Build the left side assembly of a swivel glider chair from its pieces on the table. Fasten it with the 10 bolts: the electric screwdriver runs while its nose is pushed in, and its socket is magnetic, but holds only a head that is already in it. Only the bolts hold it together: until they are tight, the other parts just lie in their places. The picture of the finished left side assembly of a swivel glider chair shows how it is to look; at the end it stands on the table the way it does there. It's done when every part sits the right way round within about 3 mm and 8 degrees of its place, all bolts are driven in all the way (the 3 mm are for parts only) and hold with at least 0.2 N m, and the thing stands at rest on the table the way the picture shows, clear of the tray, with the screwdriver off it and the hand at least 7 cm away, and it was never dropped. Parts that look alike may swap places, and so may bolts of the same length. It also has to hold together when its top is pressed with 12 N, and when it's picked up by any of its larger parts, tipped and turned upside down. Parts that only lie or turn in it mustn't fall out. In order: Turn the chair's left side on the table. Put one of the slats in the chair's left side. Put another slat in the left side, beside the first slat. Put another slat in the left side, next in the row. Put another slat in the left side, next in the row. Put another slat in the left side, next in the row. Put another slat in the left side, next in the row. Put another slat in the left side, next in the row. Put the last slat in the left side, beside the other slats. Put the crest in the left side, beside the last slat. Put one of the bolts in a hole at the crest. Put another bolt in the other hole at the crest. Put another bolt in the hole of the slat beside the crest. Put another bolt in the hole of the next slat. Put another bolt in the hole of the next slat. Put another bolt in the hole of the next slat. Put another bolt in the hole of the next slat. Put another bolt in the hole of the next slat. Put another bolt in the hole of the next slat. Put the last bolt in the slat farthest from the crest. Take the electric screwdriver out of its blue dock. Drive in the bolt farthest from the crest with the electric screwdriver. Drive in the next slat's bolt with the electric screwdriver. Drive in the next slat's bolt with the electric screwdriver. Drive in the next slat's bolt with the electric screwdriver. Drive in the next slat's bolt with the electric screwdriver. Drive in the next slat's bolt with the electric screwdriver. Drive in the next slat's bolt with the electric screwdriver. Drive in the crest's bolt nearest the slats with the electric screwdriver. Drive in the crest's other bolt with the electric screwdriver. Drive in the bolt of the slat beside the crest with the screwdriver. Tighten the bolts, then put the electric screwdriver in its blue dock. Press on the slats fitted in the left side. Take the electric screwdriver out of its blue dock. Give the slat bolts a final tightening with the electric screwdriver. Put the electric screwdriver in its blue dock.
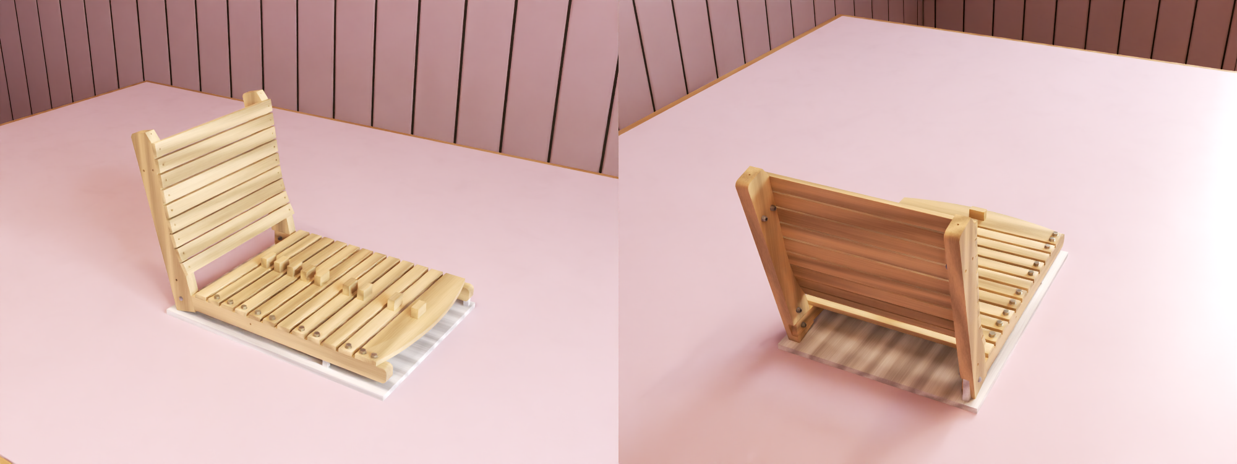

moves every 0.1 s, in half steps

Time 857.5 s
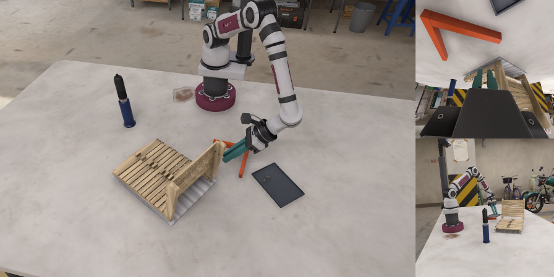C545 R518681399435576505491499400010

R595522463495508438500
R594522466493508438500
R590524467493506438500
R584526468493506443500
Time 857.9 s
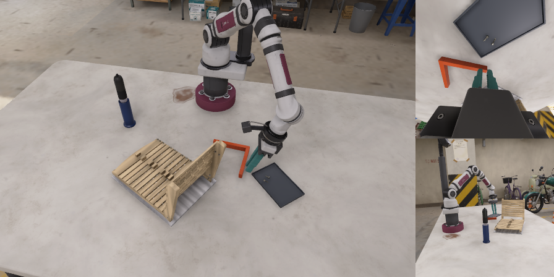C545 R537685392472596504485500401010

R569526473494506451500
R549522481495504464500
R527518487498502477500
R511510496498502488500
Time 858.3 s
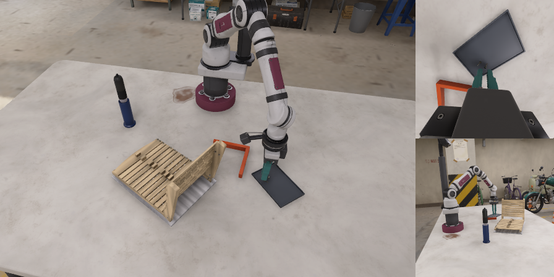C545 R547690388497600502483501402010

R504504499
R500500500499500498500
hold
hold
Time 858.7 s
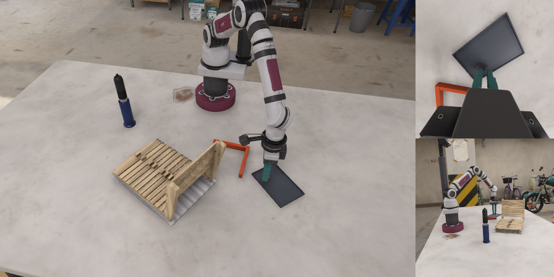C545 R548690388499600501482501402010

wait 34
R500500500500502500503
R504502499500508500500
R505506496500518500500
R509512495500532500496
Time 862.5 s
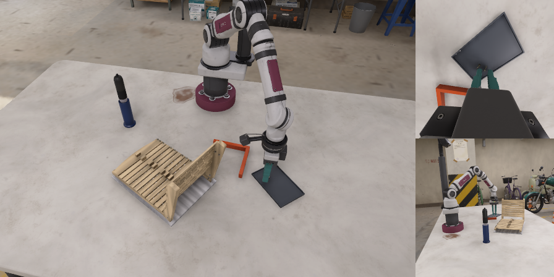C545 R548691388499600501476501403013

R512514493500544500500
R512516493500538500500
R507514495500524500500
R504512499
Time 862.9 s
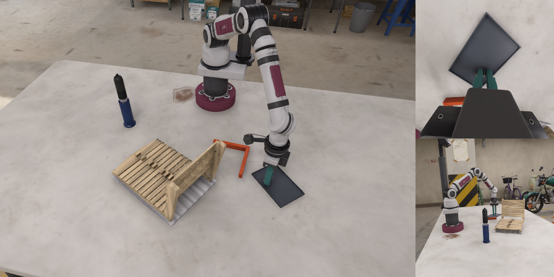C545 R550694387499600502453501412009

R502508499
hold
R500502500500500500492
hold
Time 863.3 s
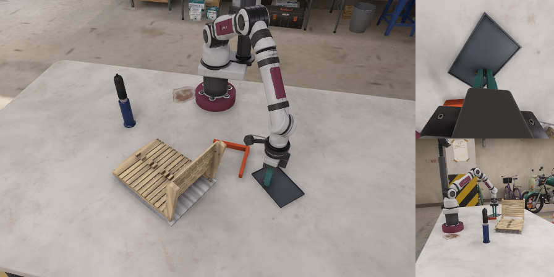C545 R550695386499600501452501412008

hold
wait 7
R500500500
R500498500
R503494497
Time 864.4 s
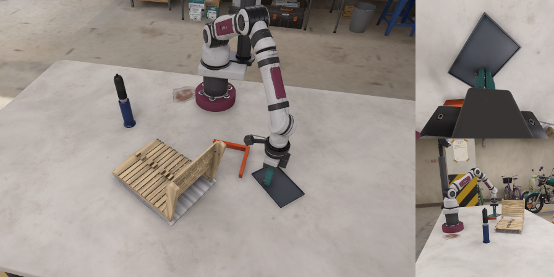C545 R550695386499600502452501412002

R513490489
R524492480
R526498479
R521506483
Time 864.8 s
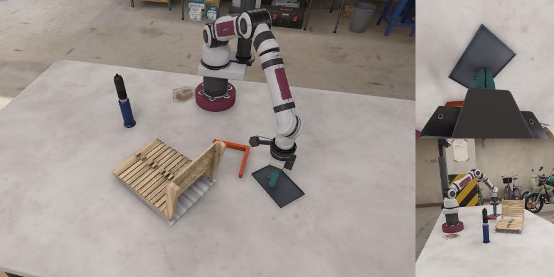C545 R554694383499600502452501412002

R513508489
R505508496
hold
R500502500500500500514
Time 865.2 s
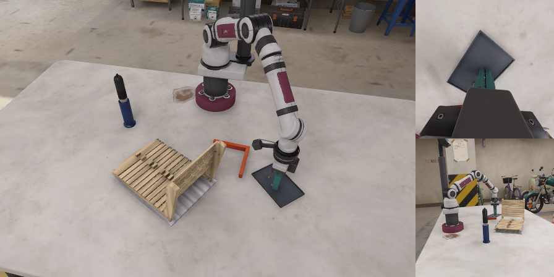C545 R556695382499600502452501412002

R499500498500500500510
hold
R500500500
hold
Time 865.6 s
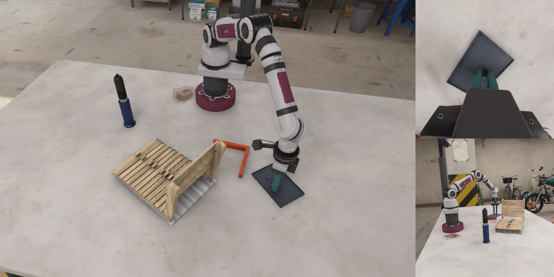C545 R556695382499600502452501412012

hold
hold
R496500501
R493500505
R488498507
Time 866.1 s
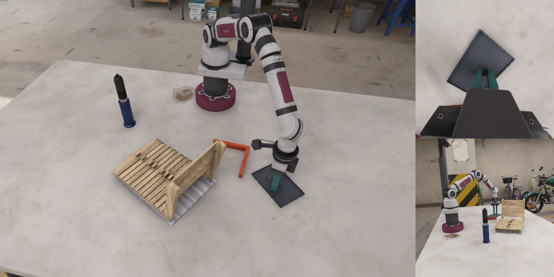C545 R555695382499600501452501412012

R487498509
R487498509
R490498506
hold
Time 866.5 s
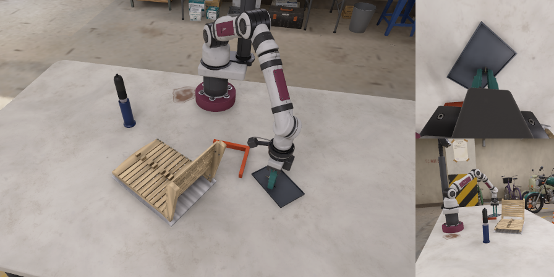C545 R553695384499600501452501412012

hold
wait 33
R500500500500500500503
R498502501
R498504501500498500500
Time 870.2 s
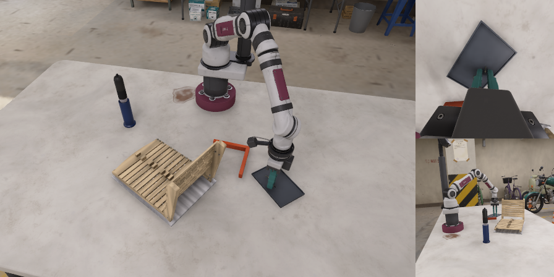C545 R552695384499600502452501412014

R498504501500496500497
R497502499
R497502499
hold
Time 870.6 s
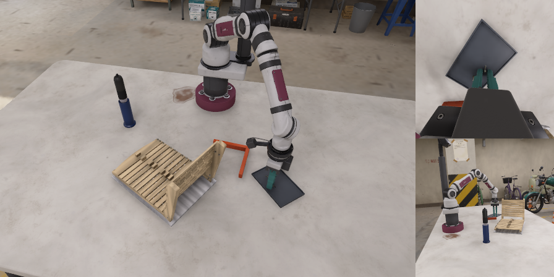C545 R552695384499600502454501411011

R500502500498500501497
hold
R500502500500500500497
hold
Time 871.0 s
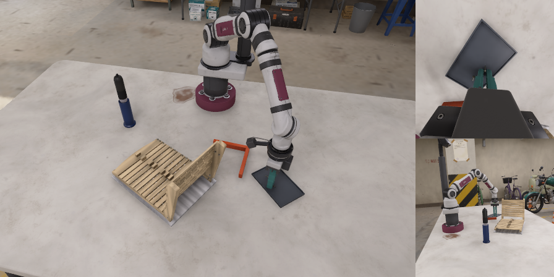C545 R552695384499600501454500411006

hold
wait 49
R498498501
R496490501501498502500
R489476504501496508500
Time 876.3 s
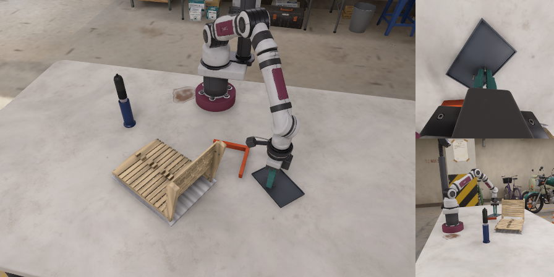C545 R551694384498600501455500411006

R476462509503494518500
R456456519508490531500
R435458527511486545500
R418464532512484553500
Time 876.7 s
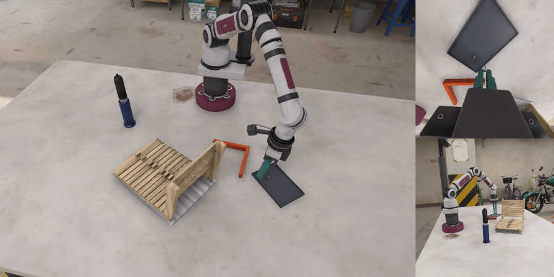C545 R541685388475597505462495407006

R408470533514484559500
R404472535515482561500
R402474535515482561500
R402476535513484561500
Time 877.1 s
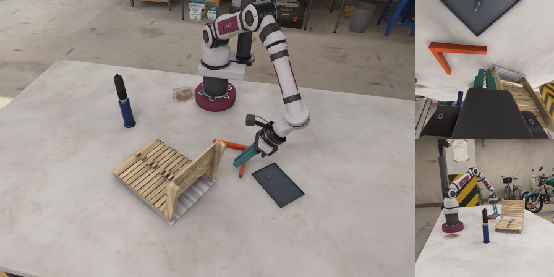C545 R522679395438578508477492403006

R405476532514484563500
R409478526514482563500
R408480518514480563500
R412488510513480561500
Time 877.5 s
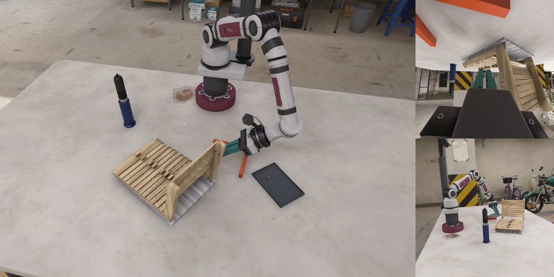C545 R503675400411545504493494400006

R420502503512480558500
R435516499510482548500
R455528496506488532500
R475530497503492518500
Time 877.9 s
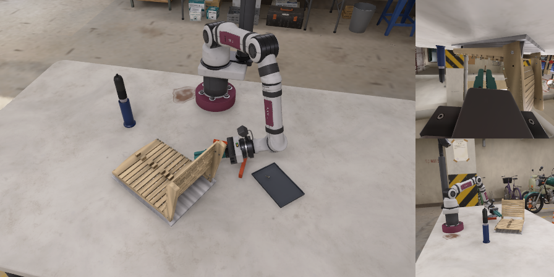C545 R492679399402519496504499400006

R491524499
R498514501
R500508500
hold
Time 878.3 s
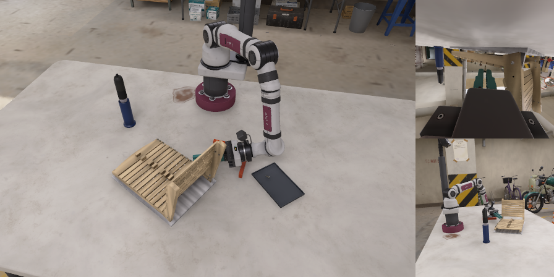C545 R491682399402517495505500400006

hold
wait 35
R500502500
R500504500
R500506500
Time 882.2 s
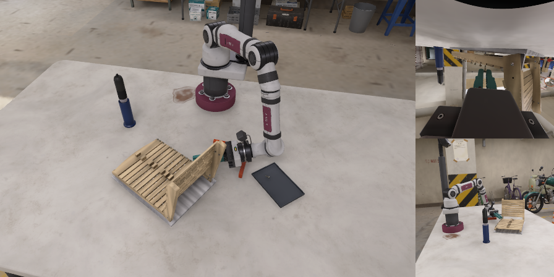C545 R491682399402517495505500400006

R500506500
R500506500
hold
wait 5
R500502500
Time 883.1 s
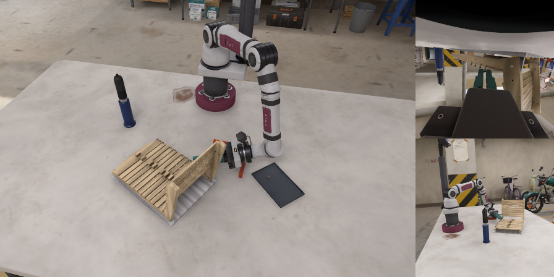C545 R491683399402517495505500400006

R500504500
R500506500
R500508500
R500508500
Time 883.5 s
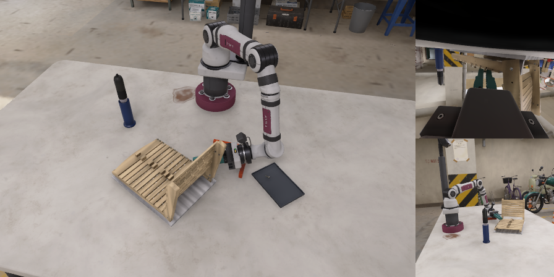C545 R491684399402517495505500400006

hold
R502504499
hold
hold
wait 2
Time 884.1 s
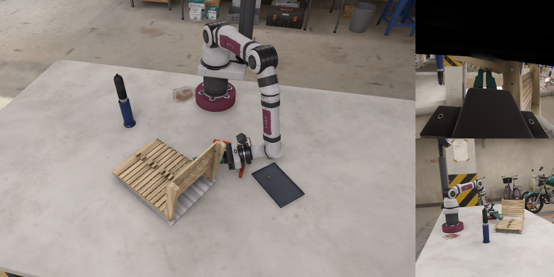C545 R491684400401516495505500400006

R502504499500500500506
hold
hold
hold
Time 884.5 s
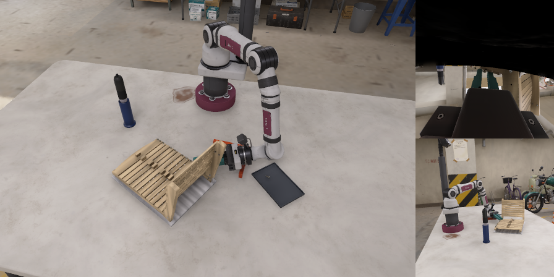C545 R491685399401516495505500400012

hold
hold
hold
hold
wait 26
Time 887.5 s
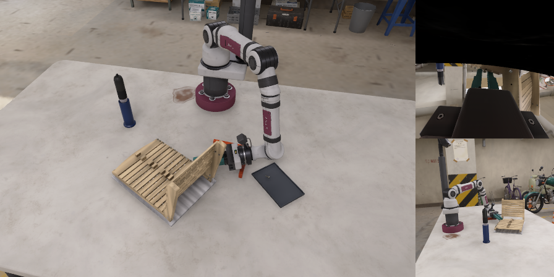C545 R491685399401516495505500400012

hold
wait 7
R500498500
R500490500499500498500
R503480501495504498500
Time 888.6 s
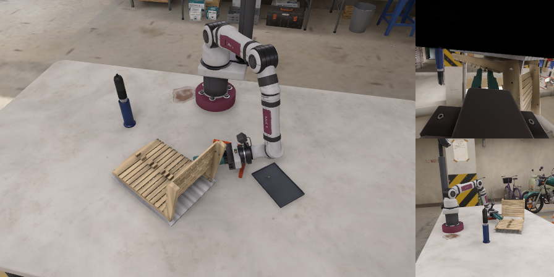C545 R491684400402517495505499400012

R505470502484512498500
R510464505473522496500
R516468509459534494500
R521478511450542493503
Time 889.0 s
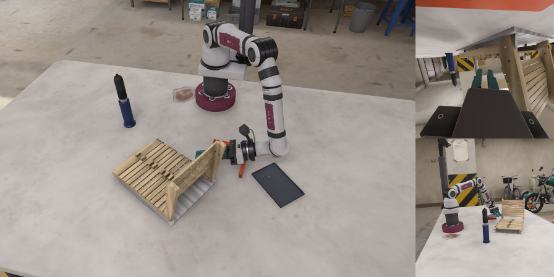C545 R494677401402520508487477404012

R527490509446546493500
R531498507446546493500
R533504509446546493495
R534506510448546492500
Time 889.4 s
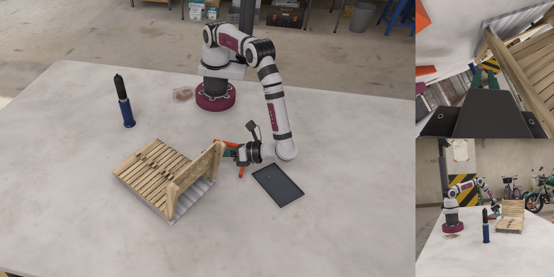C545 R500677403410533529457445428014

R536508510448548494500
R538508509449550496500
R539508506451552495500
R540506504451552495500
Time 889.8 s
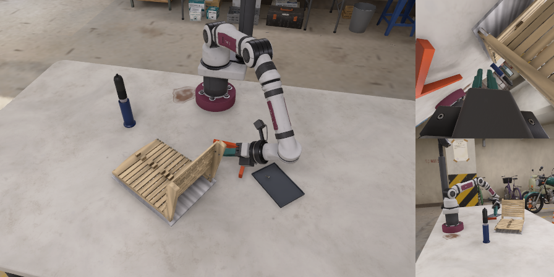C545 R508678404425549544437428471010

R541506501452554497500
R541508501454554498500
R542508497456554498500
R543508494457556499500
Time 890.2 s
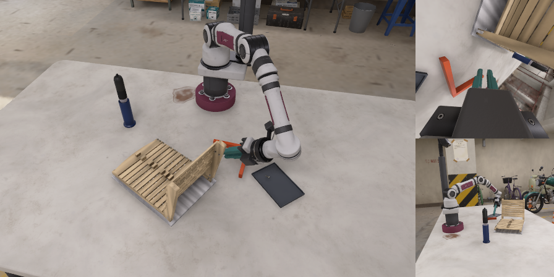C545 R517680404443565550435427521010

R544506492459558499500
R544506492461558500500
R546506491461558500500
R545506489464558501500
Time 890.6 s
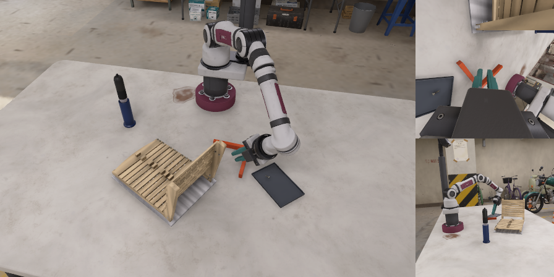C545 R526681402463579549454438564010

R546506485464558501500
R545506483466558500500
R545506483466560500500
R544506481468560501500
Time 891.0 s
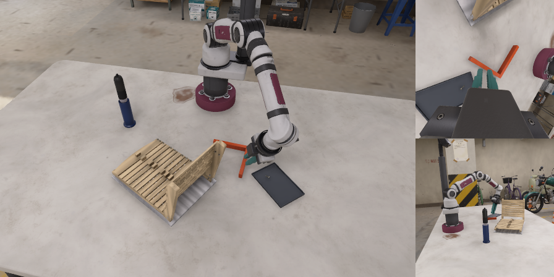C545 R535683399480589541487457589010

R544508481468560501500
R541508480468560501500
R541506480468560501500
R540506480470560501500
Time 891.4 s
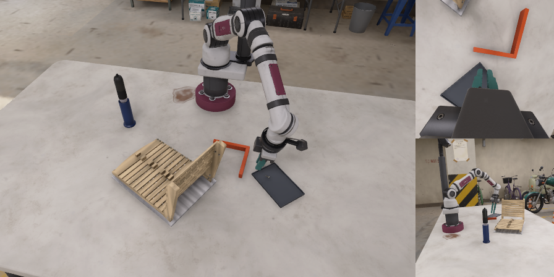C545 R544684395493596525527477594010

R538510481470558501500
R535514480470558501500
R531518481471554498500
R526522484476548499500
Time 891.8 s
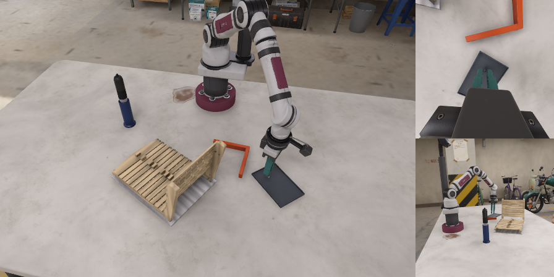C545 R551688391499600507561495579010

R519520488482534498500
R510516492489522498500
R503508497
R502502499498502501500
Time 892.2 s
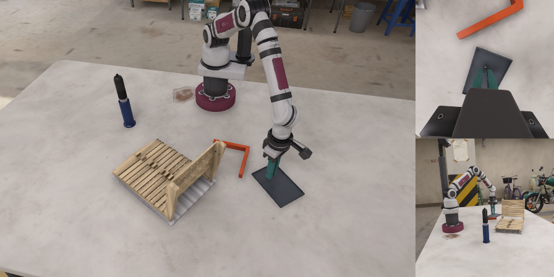C545 R553690390500600500572500570010

hold
R500500500
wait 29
R500502500
R501508502500496500500
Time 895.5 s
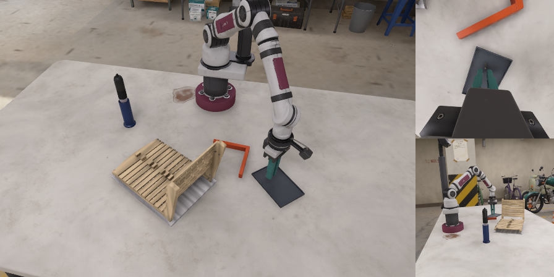C545 R553691390499600500571500570010

R501512502500492500500
R501516502500488500500
R501516502500490500500
R501516502500494500500
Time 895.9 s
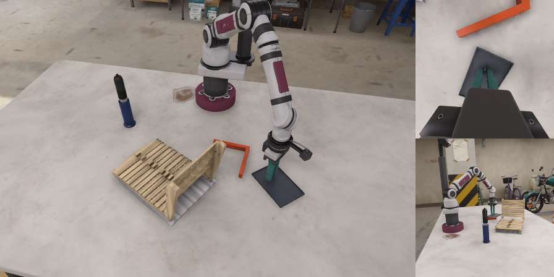C545 R553694390499600500567500575010

R501512502
hold
R502502499
hold
R500502500500500500497
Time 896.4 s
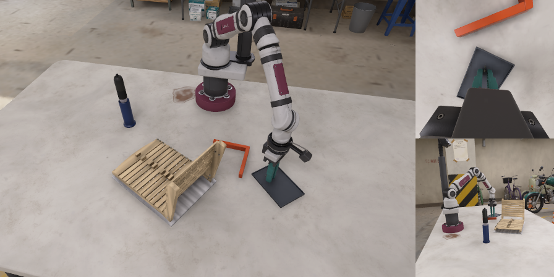C545 R553695390499600500566500575010

hold
hold
R500502500500500500497
hold
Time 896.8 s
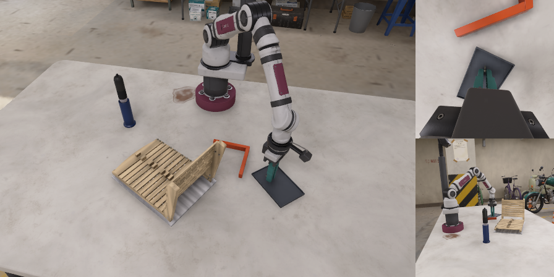C545 R553695390499600500566500575006

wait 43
R500494500500498500500
R498484501502496499500
R493472505507486502500
R487464509514474503500
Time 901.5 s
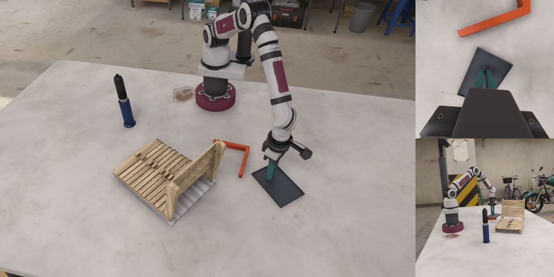C545 R553692391499600502563499578006

R480466514520458503500
R474472516525448503500
R469480519529442504500
R465486520530442506500
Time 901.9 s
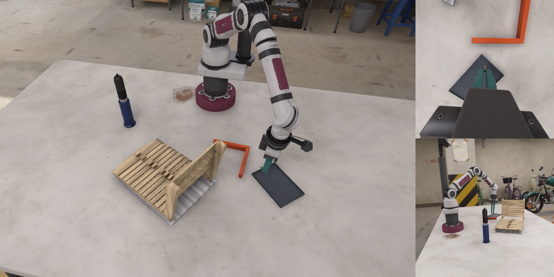C545 R548686394494598517533486593006

R460490520532440505500
R458490518531440503500
R458490518531440503500
R456492519531440503500
